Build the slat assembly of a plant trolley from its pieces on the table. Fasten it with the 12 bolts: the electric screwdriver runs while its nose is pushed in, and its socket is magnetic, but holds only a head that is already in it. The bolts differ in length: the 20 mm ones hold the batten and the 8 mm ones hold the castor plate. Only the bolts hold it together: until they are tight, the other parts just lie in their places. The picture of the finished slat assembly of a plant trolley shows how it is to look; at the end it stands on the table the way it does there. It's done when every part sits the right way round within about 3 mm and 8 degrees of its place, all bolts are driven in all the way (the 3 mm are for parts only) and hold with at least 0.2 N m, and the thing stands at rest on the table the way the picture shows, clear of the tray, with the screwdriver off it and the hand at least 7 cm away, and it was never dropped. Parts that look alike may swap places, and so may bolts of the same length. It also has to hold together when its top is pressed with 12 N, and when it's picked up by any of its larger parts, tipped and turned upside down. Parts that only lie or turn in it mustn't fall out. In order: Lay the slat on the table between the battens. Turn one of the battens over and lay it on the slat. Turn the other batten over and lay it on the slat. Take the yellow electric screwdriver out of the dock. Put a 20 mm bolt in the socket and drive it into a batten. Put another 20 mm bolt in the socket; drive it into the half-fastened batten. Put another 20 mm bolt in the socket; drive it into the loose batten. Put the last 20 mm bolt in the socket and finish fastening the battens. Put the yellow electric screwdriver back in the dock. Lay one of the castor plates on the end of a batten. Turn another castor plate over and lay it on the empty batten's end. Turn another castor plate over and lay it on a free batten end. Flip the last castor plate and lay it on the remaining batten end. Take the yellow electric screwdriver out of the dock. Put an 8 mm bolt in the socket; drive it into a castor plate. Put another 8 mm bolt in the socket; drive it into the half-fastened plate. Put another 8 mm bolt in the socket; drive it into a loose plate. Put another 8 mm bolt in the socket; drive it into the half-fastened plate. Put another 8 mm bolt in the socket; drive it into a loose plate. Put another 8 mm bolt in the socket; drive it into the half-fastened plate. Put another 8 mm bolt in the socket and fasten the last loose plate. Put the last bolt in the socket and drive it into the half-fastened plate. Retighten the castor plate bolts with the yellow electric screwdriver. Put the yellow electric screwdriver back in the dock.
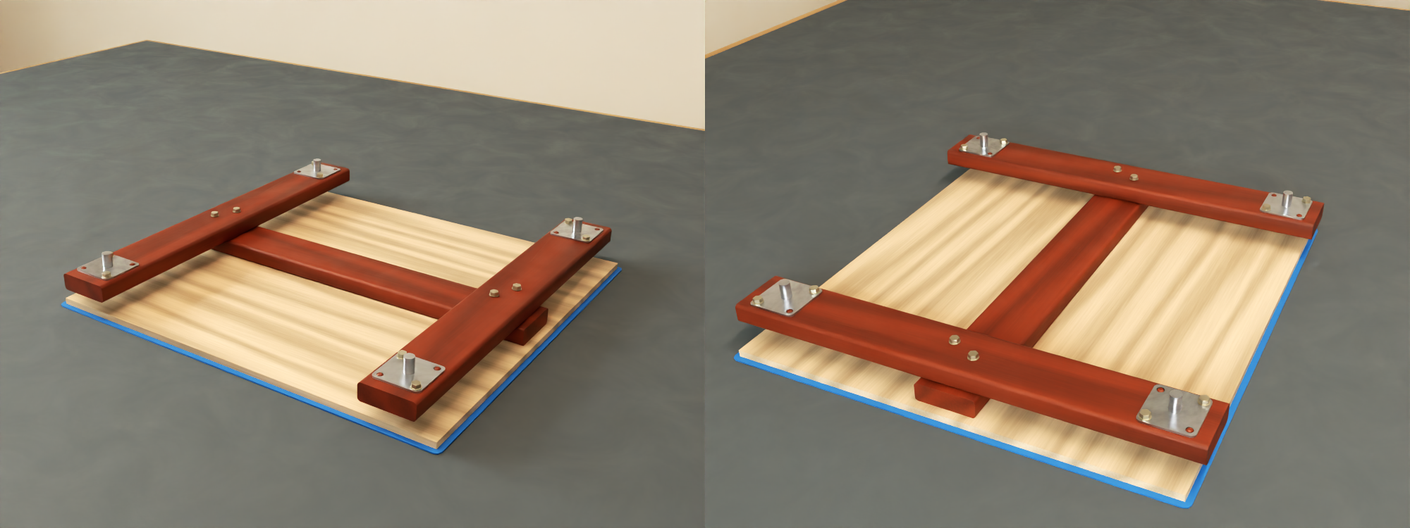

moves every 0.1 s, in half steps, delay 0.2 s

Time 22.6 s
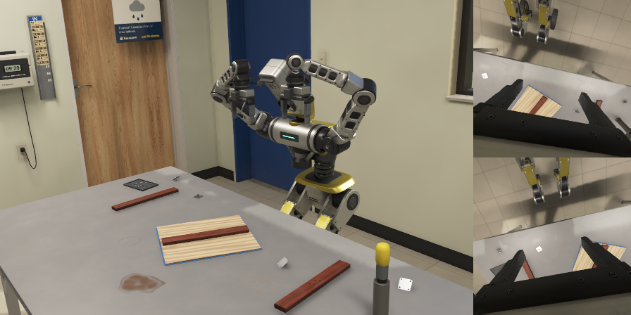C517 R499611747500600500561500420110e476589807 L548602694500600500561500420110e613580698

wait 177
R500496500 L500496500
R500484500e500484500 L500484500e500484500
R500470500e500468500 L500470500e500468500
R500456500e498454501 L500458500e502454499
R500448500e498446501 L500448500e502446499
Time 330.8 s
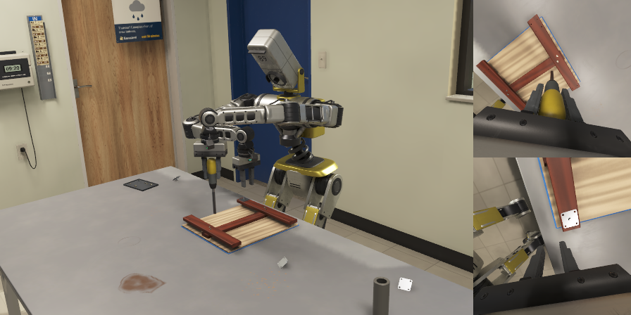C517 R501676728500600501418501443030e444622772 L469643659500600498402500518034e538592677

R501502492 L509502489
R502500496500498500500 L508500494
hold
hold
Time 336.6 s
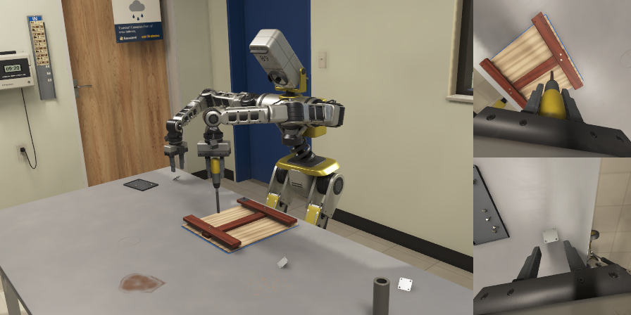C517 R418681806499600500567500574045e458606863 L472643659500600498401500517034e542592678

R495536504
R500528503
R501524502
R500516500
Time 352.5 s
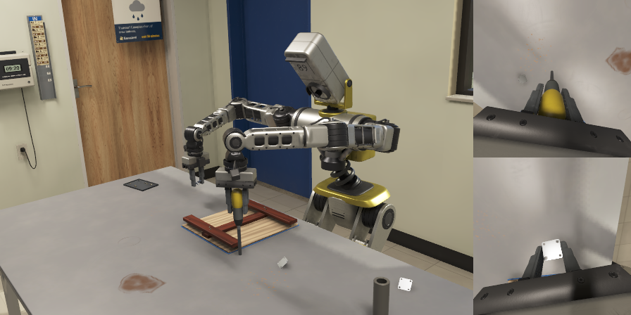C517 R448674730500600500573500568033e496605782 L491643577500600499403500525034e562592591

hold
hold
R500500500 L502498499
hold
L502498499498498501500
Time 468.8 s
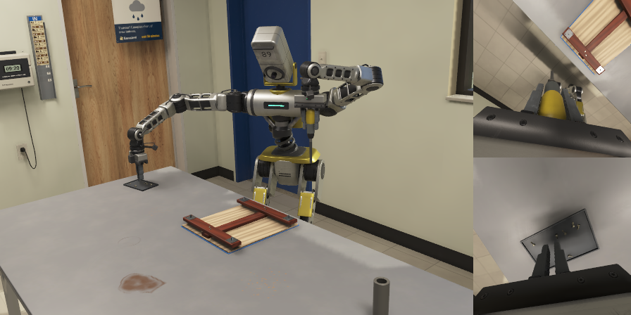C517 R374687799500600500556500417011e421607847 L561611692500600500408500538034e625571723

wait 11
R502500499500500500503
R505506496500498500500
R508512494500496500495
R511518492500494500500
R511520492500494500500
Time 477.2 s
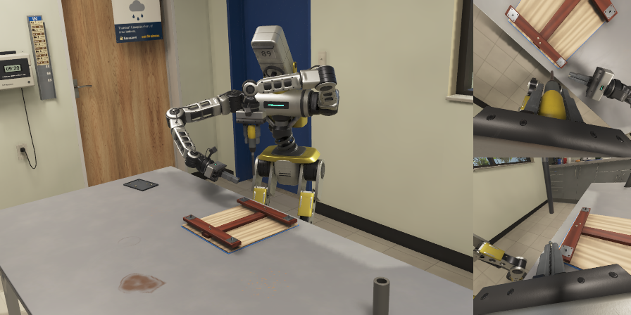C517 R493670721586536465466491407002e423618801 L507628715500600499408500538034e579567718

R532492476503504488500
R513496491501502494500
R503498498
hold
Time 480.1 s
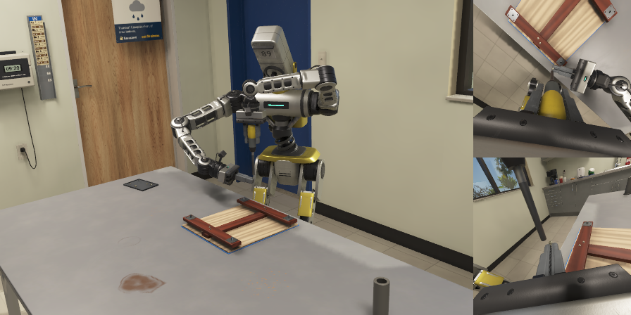C517 R506667713590523463462500408002e428626793 L507628715500600499408500538034e579567718

L497506492
L499506498
L500506500
L498506501
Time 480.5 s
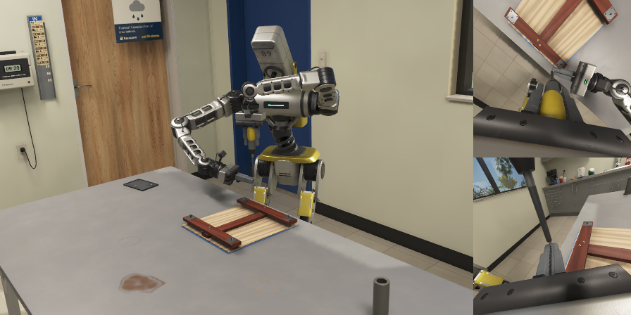C517 R506667713590523463462500408002e428626793 L506629713500600499408500538034e578569718

R500498500 L497506500
L498506501
L500506500
L500506500
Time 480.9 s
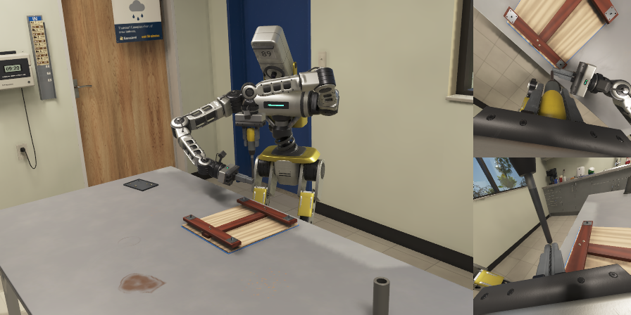C517 R506667713590523463461500408002e428626793 L506630713500600499408500538034e578569718

L500508500
hold
L502508499
hold
hold
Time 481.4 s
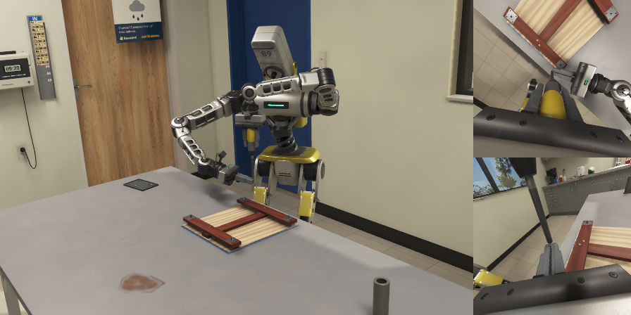C517 R506667713590524463461500408002e428626793 L506631713500600499408500538034e578569718

hold
L501506502
hold
hold
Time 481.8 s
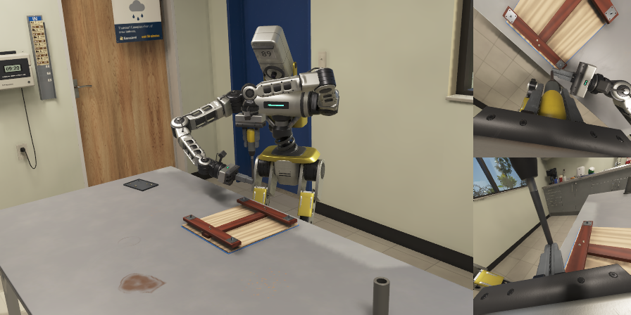C517 R506667712590524463461500408001e428626793 L506631713500600500408500538034e578569717

hold
hold
hold
hold
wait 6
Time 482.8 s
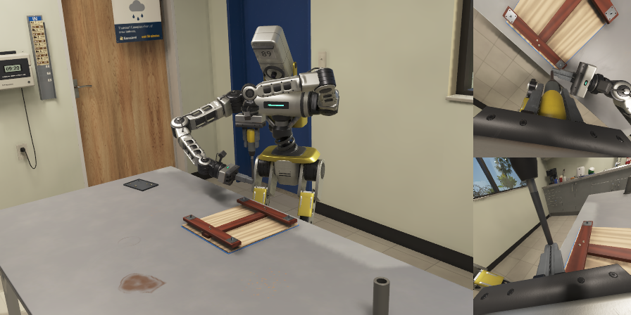C517 R506667713590523463461500408001e428626793 L506631713500600499408500538034e578569717

hold
hold
hold
hold
hold
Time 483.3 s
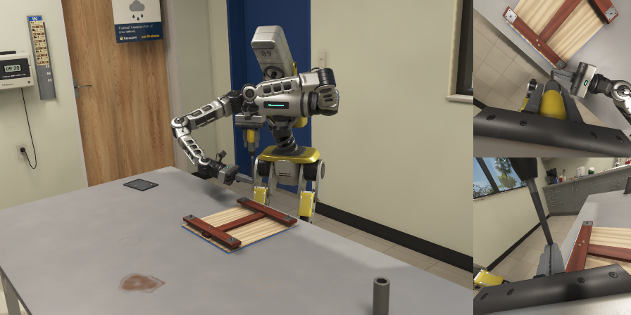C517 R506667713590523463461500408001e428626793 L506631713499600499408500538034e578569717

hold
hold
hold
hold
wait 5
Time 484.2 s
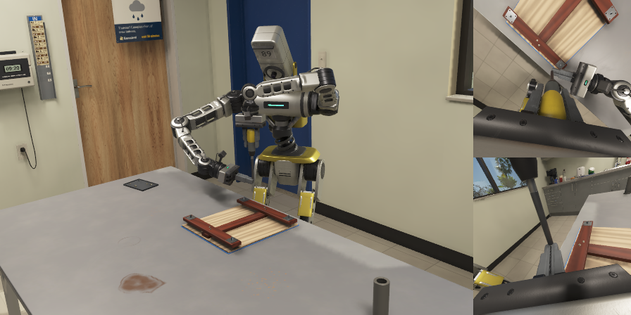C517 R506667713590523463462500408001e428626793 L506631713499600499408500538034e578569717

hold
hold
hold
hold
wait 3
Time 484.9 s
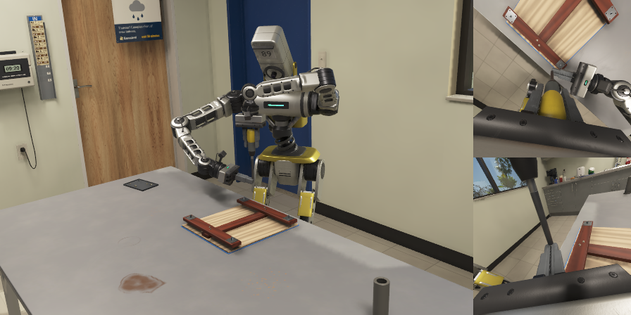C517 R506667713590523463462500408001e428626793 L506631713500600499408500538034e578569717

hold
hold
hold
hold
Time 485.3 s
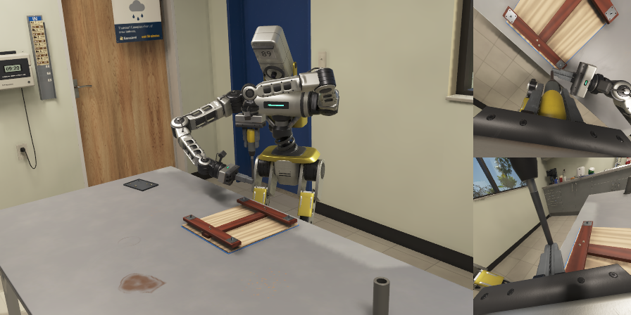C517 R506667713590523463462500408001e428626793 L506631713500600499408500538034e578569718

hold
hold
hold
hold
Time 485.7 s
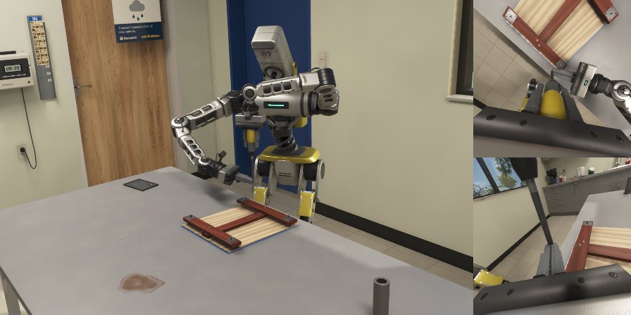C517 R506667713590523463462500408001e428626793 L506631713500600499408500538034e578569718

hold
L501502502
R500498500499500498514 L501500502
R500498500499500498509 L501498502
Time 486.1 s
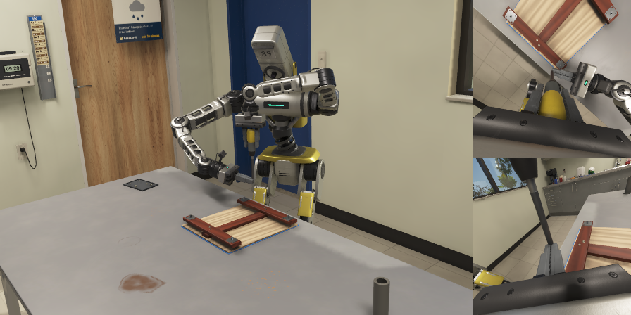C517 R506667713590523463462500408001e428626793 L506631713500600499408500538034e578569718

L500498500
hold
R495502504
R485498506
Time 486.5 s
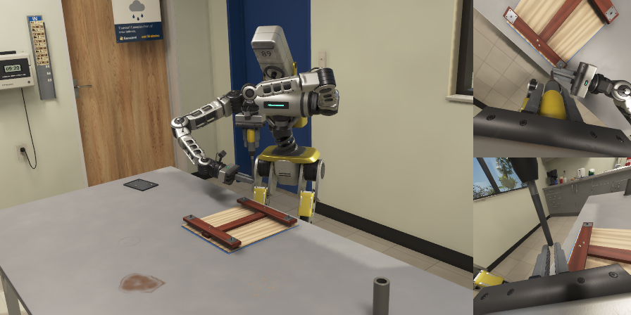C517 R506667712590523463462500408010e428626793 L506631713500600499408500538034e578569718

R469496512506502501500e486480515
R450496524514504502500
R434500535525506504500
R421508548539510506500
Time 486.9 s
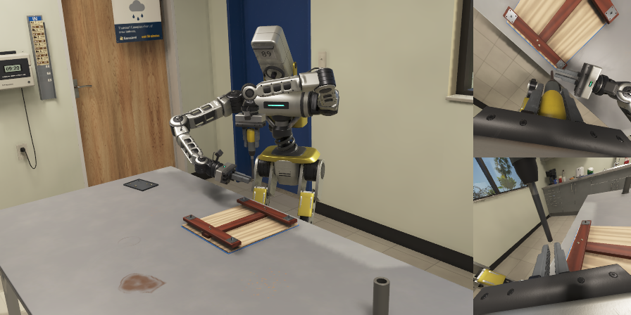C517 R503666714590523462461501408010e427624795 L506631713500600499408500538034e578569718

R416514554547512508500 L498502501
R414516555549516509500 L497508502
R414516555549518509500e484446546 L492520506
R412514556549520509500 L485536511
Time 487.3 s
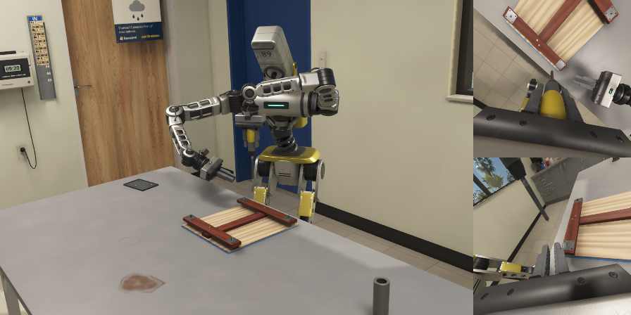C517 R487667723586536464454523414010e421614804 L506631713500600499408500538034e578570718

R410512556549522509500 L482550513
R408514557547526510500e494482559 L484554512
R410514556545528511500 L487548509
R410516556544528513500e498502556 L494534505
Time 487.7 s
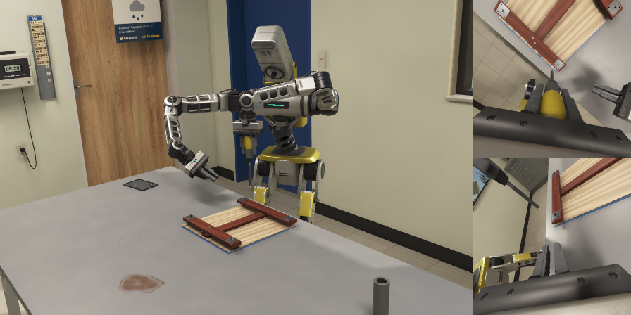C517 R466671736576556468438549438010e418605815 L503640715500600499408500538034e575572717

R410514553544530513500 L498520501e495500496
R411514555541532512500e501504546 L501508502500502500500
R411512555539532513500 Le499492498
R406516558538534515500e505510544 L501500502500500500500
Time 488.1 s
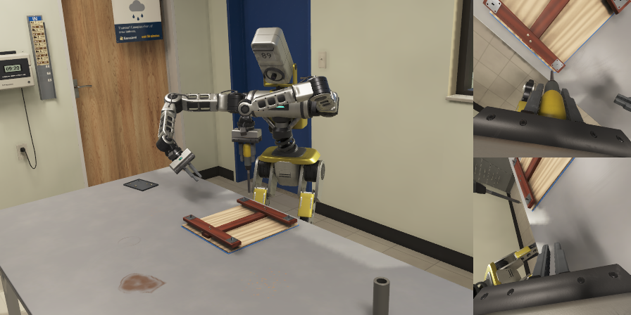C517 R447673748565571473424558471010e418603827 L502646716500600499408500538034e572577716

R406508554536536516500 L499496498e500494500
R407512555536538516500e505508531
R408508550533540518500
R410514553530540518500
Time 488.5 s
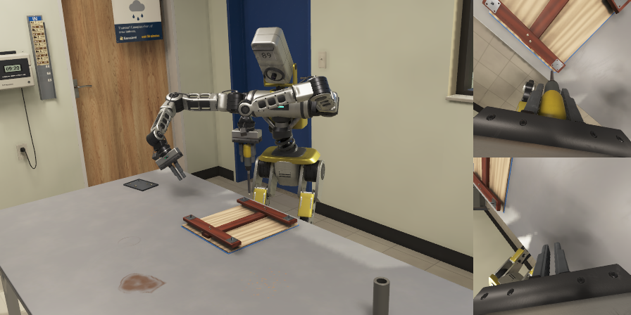C517 R427676760550584479415553508010e418604836 L502647716500600499408500539034e572577716

R412510552529540519500
R410510556529542519500
R406508554524544520500
R406508554522544521500
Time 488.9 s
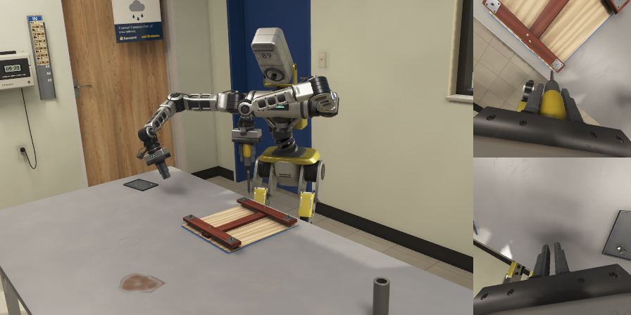C517 R408679772533593486418536544010e419605841 L502647716500600499408500539034e572577716

R406508554521544522500
R406508554519546523500
R408510554516544523500
R416516551514540522500
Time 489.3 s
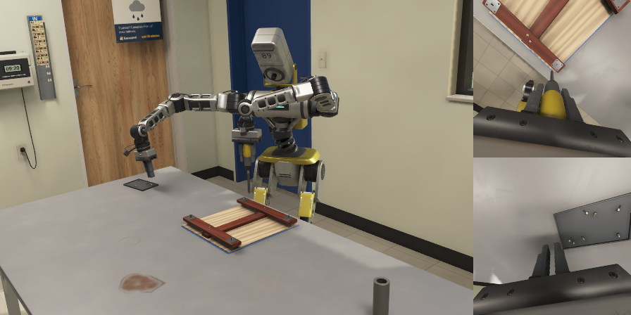C517 R388680783516599493433515573010e420606843 L502647716500600499408500539034e572577716

R433524541509532519500
R463528524505518511500
R489526508
R500514500
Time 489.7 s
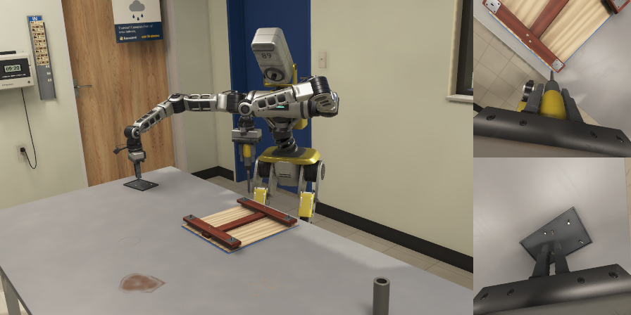C517 R372684793501600500455501589010e420606842 L502647716500600499408500539034e572577716

hold
hold
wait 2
R500500500
hold
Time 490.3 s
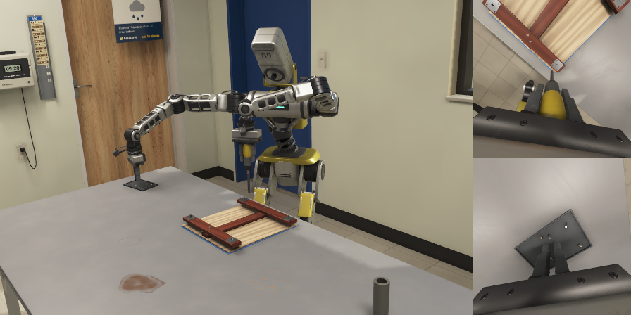C517 R372687794500600500455500589010e419606841 L502647716500600499408500539034e572577716

hold
hold
hold
hold
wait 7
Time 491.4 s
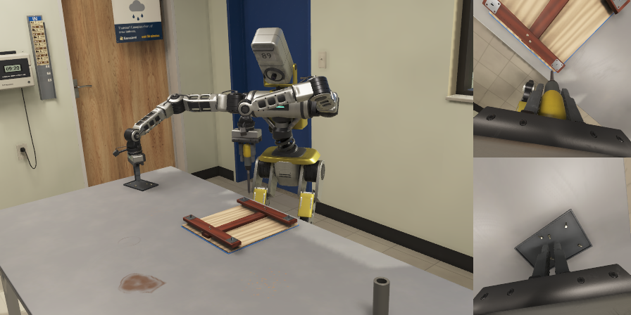C517 R372687794500600500455500589010e419606841 L502647716500600499408500539034e572577716

hold
hold
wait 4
R500500500500502500500
L498500494
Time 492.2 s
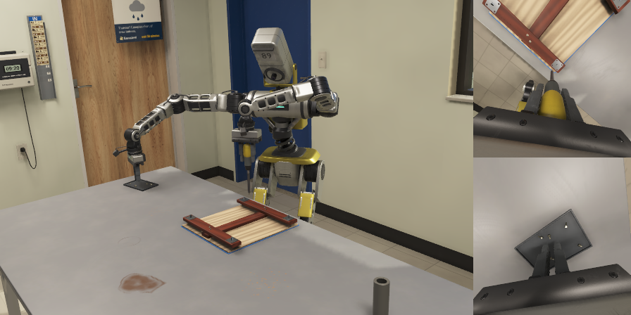C517 R372687794500600500455500589010e419606841 L502647716500600499408500539034e572577716

L497504485
L496506481
L496508481
L498510487
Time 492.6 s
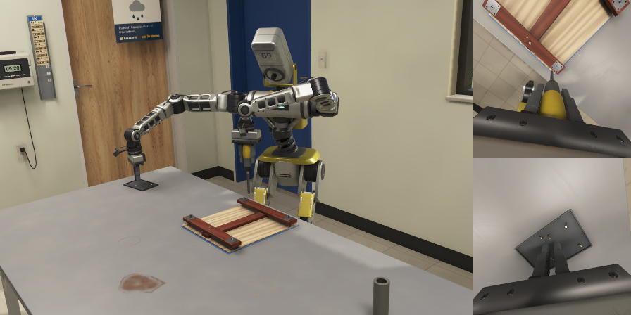C517 R372687794500600500456500590010e419606841 L501648714500600499408500539034e572578716

L498510494
L499506498
L500506500
L500506500
